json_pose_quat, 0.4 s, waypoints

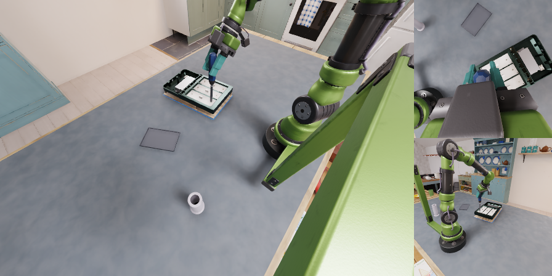R 355 63 217, 14 54 -83, 98 -20 4, 31. Camera 27 448 533, 36 -41 -84, -75 -67 0
{"arm": {"position": [0.355, 0.063, 0.217], "rotation": [0.170, -0.738, -0.609, -0.236], "gripper": 0.031}}

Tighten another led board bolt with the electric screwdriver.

{"arm": {"position": [0.355, 0.064, 0.213], "rotation": [0.171, -0.738, -0.609, -0.234], "gripper": 0.000}}
